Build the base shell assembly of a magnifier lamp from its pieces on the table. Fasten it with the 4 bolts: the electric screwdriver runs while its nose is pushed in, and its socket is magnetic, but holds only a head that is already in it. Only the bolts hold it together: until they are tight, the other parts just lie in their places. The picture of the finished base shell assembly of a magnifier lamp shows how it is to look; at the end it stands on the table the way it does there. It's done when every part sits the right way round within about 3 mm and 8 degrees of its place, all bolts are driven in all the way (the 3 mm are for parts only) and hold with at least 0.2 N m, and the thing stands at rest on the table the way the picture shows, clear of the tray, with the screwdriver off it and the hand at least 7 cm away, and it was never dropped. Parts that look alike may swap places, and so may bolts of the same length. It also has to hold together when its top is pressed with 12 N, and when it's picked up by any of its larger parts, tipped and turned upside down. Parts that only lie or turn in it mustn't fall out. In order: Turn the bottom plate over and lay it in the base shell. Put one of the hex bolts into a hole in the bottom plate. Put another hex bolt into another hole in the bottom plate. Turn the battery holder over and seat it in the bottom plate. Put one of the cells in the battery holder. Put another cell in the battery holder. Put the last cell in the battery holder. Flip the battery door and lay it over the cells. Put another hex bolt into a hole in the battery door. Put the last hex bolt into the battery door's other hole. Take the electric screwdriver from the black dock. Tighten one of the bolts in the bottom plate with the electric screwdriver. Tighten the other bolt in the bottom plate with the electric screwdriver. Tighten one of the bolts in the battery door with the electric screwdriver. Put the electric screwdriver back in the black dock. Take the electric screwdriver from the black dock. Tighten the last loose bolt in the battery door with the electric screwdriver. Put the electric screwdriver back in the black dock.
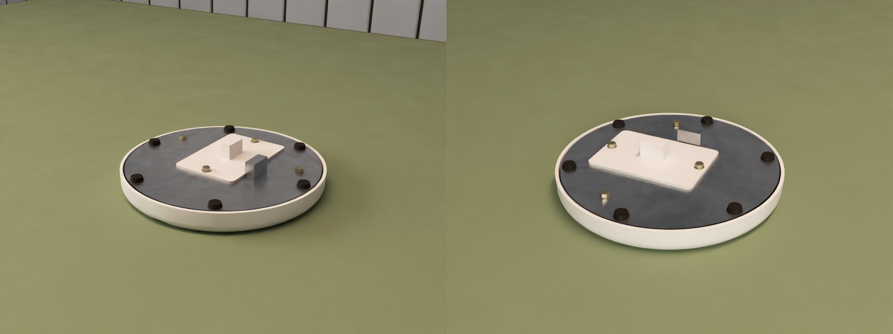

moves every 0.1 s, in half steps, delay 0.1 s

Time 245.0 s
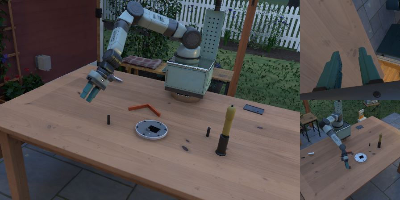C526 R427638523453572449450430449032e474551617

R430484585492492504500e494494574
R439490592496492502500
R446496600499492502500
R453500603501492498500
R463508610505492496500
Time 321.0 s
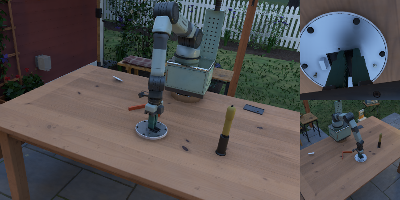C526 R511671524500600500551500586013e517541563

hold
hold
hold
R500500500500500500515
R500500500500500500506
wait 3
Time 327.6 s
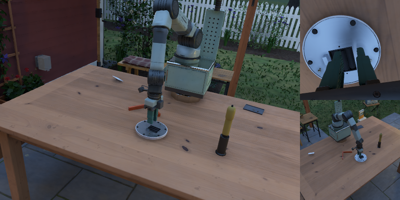C526 R510661528502600501557498582040e515531571

R460444585510536490540
R454458593513538490532
R451472596515538491500
R451482596513538493500
R451488599513538493500
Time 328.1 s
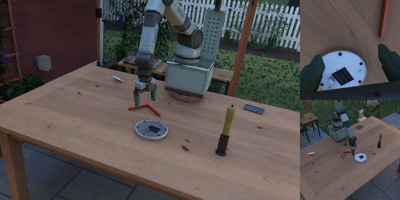C526 R498649551511599509580486559093e507522587

R454490599515536494500
R454494599516536495500
R454496596516534495500
R454496599516534495500
R455498601516534495500
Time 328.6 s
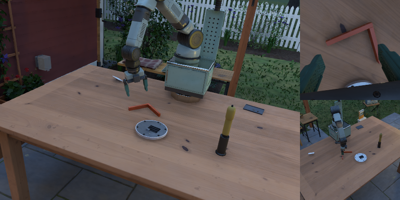C526 R486647576521596517593475527093e500520599

R457498601517534498500
R453498600517534498500
R451498599520534497500
R450502598520532497500
R450502598520532500500
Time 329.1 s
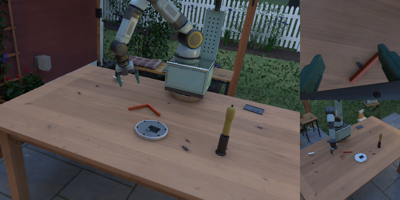C526 R474647603530592524595471493093e493523608

R451498603520532500500
R453498600520532500500
R449498602523532500500
R449502599523530500500
R450502595522530501500
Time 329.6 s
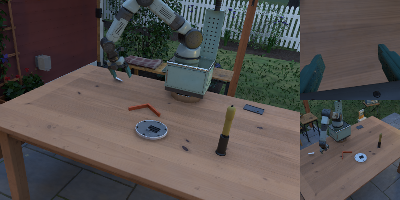C526 R462647627537588530589475463093e487528614

R450504598523530503500
R449504602525530504500
R450508598526530502500
R452510595526528502500
R457520585525526504500
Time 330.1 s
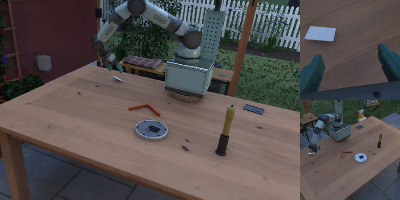C526 R448648655546581537574488433093e476544623

R463534575522522504500
R474540556515516504500
R488538529
R494528511502502501500
hold
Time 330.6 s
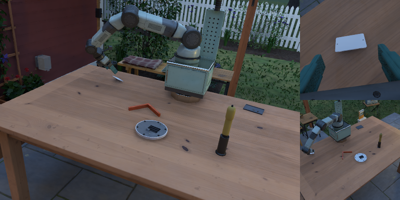C526 R441656670550577540563500422093e471559628

hold
hold
hold
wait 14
R502508501
R505520504
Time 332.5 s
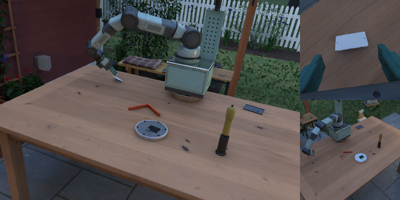C526 R441657670550577540563500422093e471559628

R511538509
R514552511500502500500
R517554513
R517546511
R517534511
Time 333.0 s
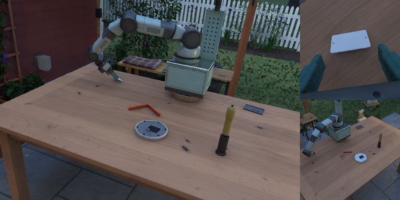C526 R444668673550577540562500422093e469567630

R514522508
R508512506
hold
hold
R500500500500500500460
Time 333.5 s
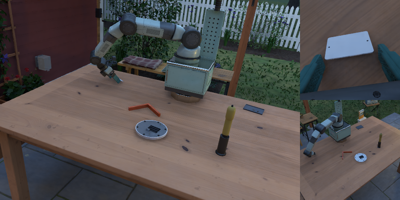C526 R447673674550577540562500422093e469568630

R500500500500500500460
R500500500500500500460
hold
hold
hold
hold
R500500500500500500460
R500500500500500500490
R500500500500500500490
R500500500500500500490
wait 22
R500496500
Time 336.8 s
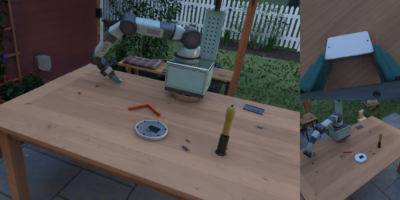C526 R447673674550577540562500422077e469568630

R500484500
R503470500497500500500
R508454493487496500500
R517444485472492501500
R528444471452484503500
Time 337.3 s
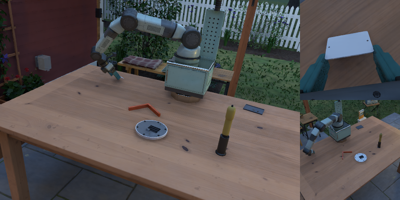C526 R448665673549579536564495423077e470561631

R538450461437478507500
R541452456429472511500
R541458456428472515500
R543466455427472519500
R544478453429470523500
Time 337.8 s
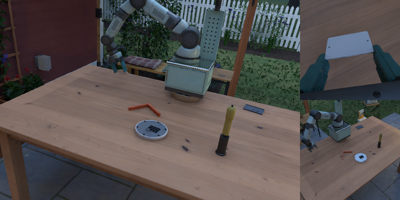C526 R458653663537593495581465453077e481535650

R544492453432470526500
R544504453432472529500
R544520453433474534500
R543532455436476537500
R543540457437478540500
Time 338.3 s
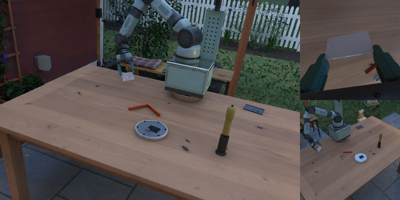C526 R469654650521583448596474497077e496533681

R537542462445480538500
R524538476462488529500
R510530487481496515500
R504518495
hold
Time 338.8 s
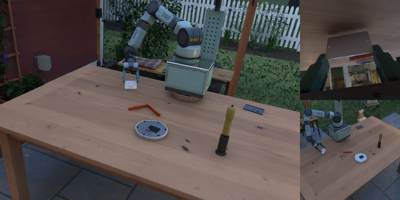C526 R476663643510564424599500514077e509556707

hold
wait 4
R500504500500500500504
R500508500
R500512503
R498510509
